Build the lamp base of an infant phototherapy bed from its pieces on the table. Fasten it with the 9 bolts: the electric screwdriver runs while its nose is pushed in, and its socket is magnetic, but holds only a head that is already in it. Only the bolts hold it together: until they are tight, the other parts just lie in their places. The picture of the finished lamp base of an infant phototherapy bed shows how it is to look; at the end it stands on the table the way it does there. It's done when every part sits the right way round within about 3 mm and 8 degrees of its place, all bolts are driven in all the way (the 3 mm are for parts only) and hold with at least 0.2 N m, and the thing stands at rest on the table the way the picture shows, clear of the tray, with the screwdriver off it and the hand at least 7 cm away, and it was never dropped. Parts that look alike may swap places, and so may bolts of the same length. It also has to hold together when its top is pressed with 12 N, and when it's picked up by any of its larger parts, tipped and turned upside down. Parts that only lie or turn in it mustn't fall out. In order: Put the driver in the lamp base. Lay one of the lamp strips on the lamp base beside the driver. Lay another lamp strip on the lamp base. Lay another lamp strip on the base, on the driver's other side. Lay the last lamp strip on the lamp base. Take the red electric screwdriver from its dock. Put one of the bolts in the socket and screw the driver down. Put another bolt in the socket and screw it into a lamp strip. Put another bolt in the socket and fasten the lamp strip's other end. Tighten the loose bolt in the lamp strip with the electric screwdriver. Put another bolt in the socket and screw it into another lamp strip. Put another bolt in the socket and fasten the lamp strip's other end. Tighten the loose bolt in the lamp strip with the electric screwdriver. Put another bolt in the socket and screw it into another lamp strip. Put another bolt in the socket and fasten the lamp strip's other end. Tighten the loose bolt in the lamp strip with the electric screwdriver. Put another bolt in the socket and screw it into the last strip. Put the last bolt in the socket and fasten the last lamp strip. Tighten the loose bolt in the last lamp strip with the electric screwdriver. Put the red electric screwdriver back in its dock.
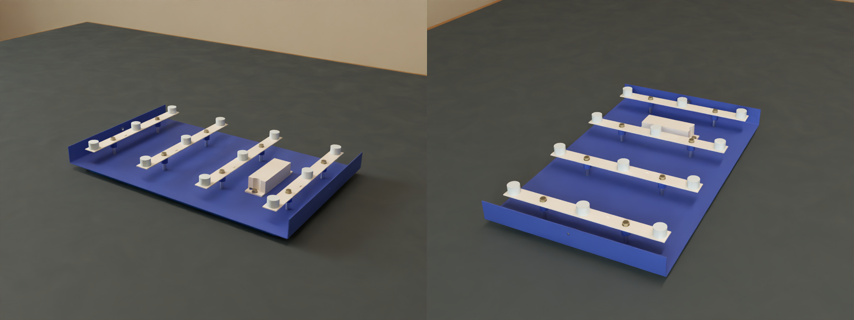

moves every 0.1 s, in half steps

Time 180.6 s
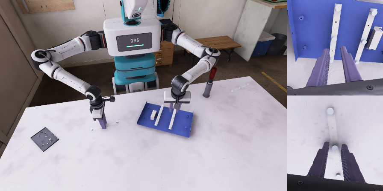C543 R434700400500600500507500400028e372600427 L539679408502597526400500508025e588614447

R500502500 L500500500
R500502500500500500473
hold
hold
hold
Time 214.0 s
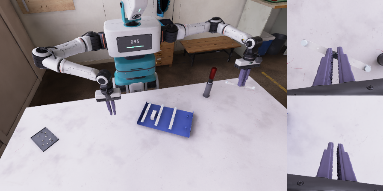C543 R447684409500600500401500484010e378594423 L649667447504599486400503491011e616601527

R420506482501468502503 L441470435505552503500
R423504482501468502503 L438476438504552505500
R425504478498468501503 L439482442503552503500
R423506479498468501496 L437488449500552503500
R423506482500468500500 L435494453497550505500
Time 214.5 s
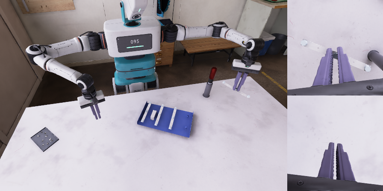C543 R425685403500600500411500454007e363597437 L631662430495599489409500541011e618604512

R423504482500468500500 L438498456495550507500
R423506479500466503500 L438500459495552507500
R421506479500466503500 L436500460495552507500
R418504482500468500500 L437500462495552507500
R420504482500468500500 L439500460495550507500e496500456
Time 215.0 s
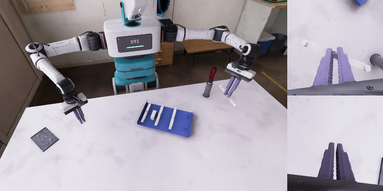C543 R405686398500600500427500431007e353601450 L615662420484598490436498577011e618606501

R425506484498468501500 L438498459494550505500
R426508485498466501500 L436502460494550505500
R426506485501466502500 L435506462495544504500
R423504482501468502500 L430514465495534504500
R420504482498468501500 L424524471497524503500
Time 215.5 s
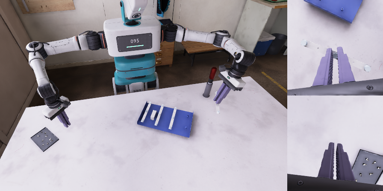C543 R382688393500600501455500411007e350602457 L595664408476597494477500597011e615608487

R422504483498468501500 L419534478498514501500e490508467
R422506483498468501500 L415540481
R422506483500466500500 L412542481
R425506484500466500500 L410546483
R427508484500468503500 L415546481
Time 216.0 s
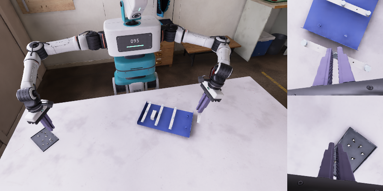C543 R360690388500600500485500401007e349603460 L570676402475597495481500598011e612612478

R432510483500472503500 L420546485
R443514483498476501500 L434546486
R461522489498484501500 L452542491
R478522493498490501500 L471534494
R492516497 L489524496
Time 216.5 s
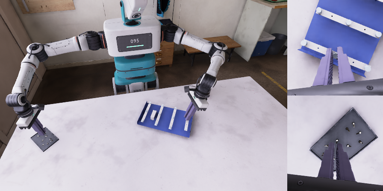C543 R348695384500600499502499400007e350604456 L556687399475597495481500598011e607618470

R497510500 L497512500e499498496
Re502496496 L500504500
hold
R502500499500500500500
hold
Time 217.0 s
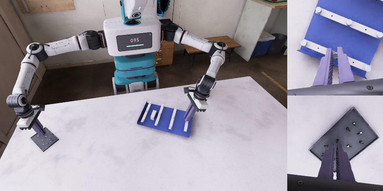C543 R348696384499600499502499400007e351603455 L556688399475597495481500598011e607617470

L500500500
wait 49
L500502500
L500506500
L500512500
L500514500499502498500
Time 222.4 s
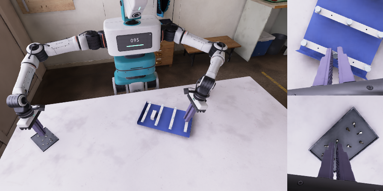C543 R348696384499600499502499400007e351603455 L556690399475597495481501598011e607618470

L501512502
L501510502
L500508500
hold
L500502500
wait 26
